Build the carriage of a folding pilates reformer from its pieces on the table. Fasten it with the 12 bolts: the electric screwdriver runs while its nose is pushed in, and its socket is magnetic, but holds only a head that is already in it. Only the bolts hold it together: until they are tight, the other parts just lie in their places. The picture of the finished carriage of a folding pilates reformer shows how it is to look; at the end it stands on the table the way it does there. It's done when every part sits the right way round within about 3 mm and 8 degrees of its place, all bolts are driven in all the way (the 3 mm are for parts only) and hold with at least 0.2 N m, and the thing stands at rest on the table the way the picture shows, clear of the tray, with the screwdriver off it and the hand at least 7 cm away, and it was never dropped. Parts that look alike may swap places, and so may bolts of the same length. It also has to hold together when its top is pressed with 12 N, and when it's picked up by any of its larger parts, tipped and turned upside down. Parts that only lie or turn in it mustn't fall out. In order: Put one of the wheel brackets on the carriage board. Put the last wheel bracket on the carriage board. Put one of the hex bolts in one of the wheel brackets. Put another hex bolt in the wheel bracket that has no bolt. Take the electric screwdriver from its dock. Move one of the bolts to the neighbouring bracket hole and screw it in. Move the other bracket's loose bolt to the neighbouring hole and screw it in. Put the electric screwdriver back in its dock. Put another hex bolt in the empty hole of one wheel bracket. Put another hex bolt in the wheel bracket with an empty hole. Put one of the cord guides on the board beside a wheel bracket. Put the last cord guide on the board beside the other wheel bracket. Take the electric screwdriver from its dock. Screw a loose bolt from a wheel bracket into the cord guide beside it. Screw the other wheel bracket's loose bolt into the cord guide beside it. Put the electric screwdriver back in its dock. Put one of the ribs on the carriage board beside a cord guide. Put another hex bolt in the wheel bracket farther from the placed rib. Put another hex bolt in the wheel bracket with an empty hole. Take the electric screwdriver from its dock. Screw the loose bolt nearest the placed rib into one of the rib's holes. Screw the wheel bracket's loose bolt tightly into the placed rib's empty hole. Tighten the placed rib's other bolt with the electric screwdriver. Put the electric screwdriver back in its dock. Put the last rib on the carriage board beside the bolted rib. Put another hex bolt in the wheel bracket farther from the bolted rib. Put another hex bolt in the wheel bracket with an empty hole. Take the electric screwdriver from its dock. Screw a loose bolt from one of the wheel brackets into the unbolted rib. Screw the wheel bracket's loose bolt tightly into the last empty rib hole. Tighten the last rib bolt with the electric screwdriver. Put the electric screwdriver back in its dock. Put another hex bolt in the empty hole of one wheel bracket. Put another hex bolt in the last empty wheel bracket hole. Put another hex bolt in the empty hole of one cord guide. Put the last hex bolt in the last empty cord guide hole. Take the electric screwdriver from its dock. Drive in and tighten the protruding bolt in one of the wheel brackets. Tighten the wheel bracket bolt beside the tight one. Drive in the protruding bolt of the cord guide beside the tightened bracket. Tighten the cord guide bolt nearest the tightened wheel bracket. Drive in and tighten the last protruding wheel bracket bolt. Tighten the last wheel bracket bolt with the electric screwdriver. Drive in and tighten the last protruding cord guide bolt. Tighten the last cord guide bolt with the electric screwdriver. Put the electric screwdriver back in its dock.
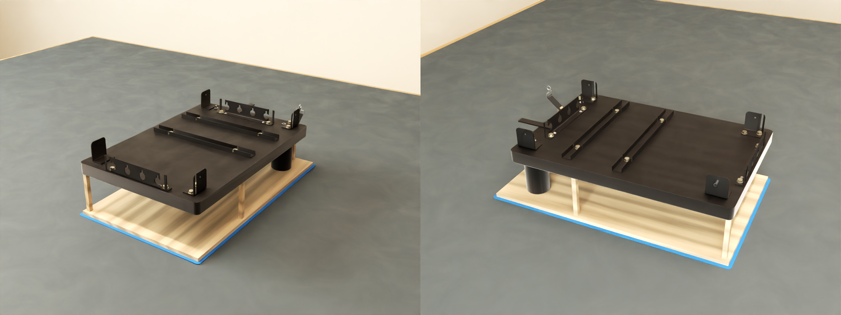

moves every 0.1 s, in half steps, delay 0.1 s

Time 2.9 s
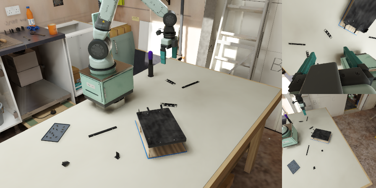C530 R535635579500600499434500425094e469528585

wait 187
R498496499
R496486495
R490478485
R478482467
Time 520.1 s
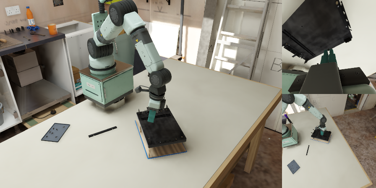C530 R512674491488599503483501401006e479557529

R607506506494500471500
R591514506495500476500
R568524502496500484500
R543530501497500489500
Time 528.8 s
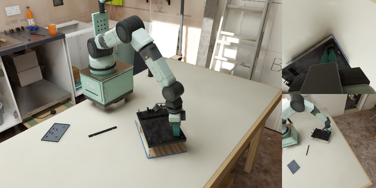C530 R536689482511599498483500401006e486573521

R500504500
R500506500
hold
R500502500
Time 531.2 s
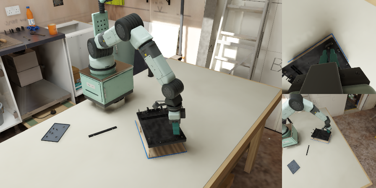C530 R536685482511599498483500401014e484570522

R498492499
R500498500
hold
R500500500
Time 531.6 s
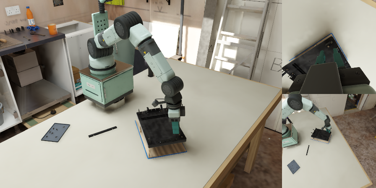C530 R536683482511599498483500401030e484569522

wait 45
R498486499500504500500
R496464500500510500500
R485440498503518499500
R469422498503526499500
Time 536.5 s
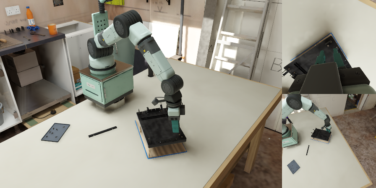C530 R535679482511599498479500402030e482564524

R450416495503534499500
R437420494504540498500
R424424491502544497500
R416430494499548495500
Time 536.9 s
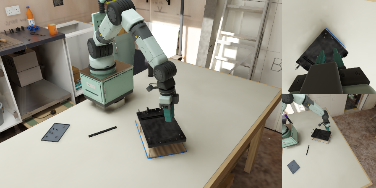C530 R522660481512599496451503413030e472551531

R411436495498552492500
R409446494497554489503
R402452495497558489500
R399460500496558486500
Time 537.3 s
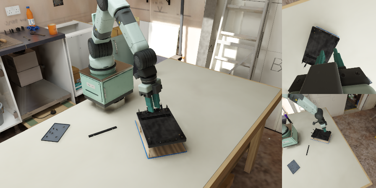C530 R505649480516598489425505435030e460539541

R393466501497562485495
R395472502497564480500
R393478506498564478500
R391484509499564477500
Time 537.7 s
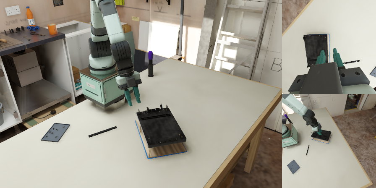C530 R483642480522595479405516474028e448531551

R389490513500566472500
R396496517501564470500
R395502523502566469500
R396506526503566467500
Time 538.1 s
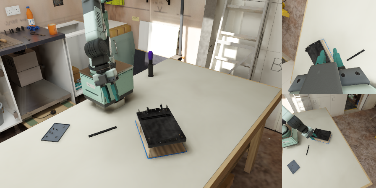C530 R461640483528590467408535519028e437528558

R396512526503564463500
R397518527504562461500
R403522530505560459500
R402526534505562455500
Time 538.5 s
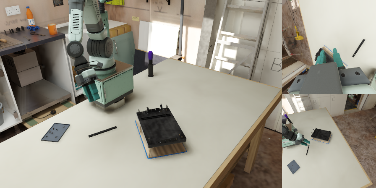C530 R436644489535582454444557560028e427528560

R406530536505558455500
R407534542508554454500
R412540542508550454500
R415544544509548452500
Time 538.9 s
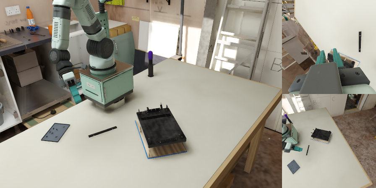C530 R419650496540573445487564576028e412533555

R416550546510548450500
R419552548510544450500
R424556549509540452500
R428560549511536453500
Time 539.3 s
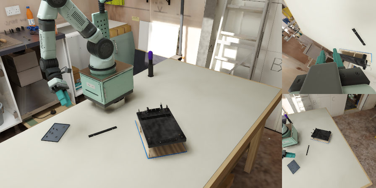C530 R402660506544563436535554577028e390546552

R431568548511534453500
R434574547510532455500e397596515
R440578542509528457500
R443584539509524459500
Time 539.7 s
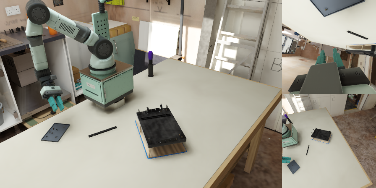C530 R388674516547552429567531567028e369566554

R455586530509520464500
R468586521509518468500
R481578512506514473500
R489566507504512481500
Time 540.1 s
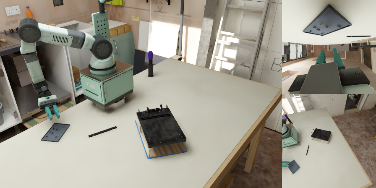C530 R379692521550545426581508558028e357588556

R495550501504508489500
R497540501
R500522500501502498500
R500510500
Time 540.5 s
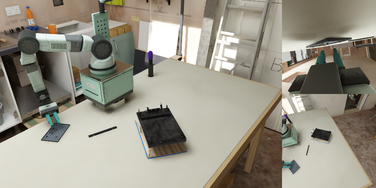C530 R378703522550542424584500555028e355597556

hold
hold
hold
hold
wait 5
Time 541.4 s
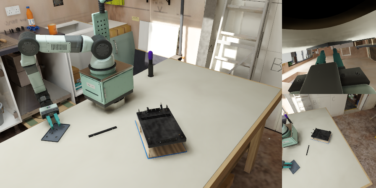C530 R378703522549542424584500554028e354597556

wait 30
R500502500500500500484
R500504500
R500506500
R500508500
R500508500
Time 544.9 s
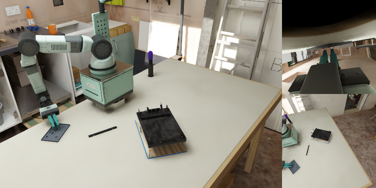C530 R378704522549542424584500554012e354598556

R500508500
R500506500
R500506500
hold
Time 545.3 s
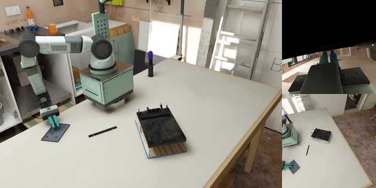C530 R378705522549542424584500554012e354599556

hold
R500502500
hold
hold
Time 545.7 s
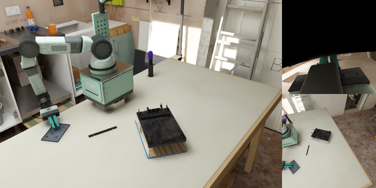C530 R378706522549542424584500554012e354600556

hold
hold
hold
hold
hold
hold
hold
hold
hold
hold
hold
R501500498
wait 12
R500500500500500500488
hold
hold
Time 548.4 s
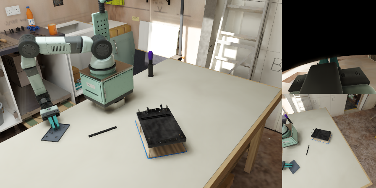C530 R378706521549542424584500554012e354600556

hold
hold
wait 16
R500498500
R502484501499498502500
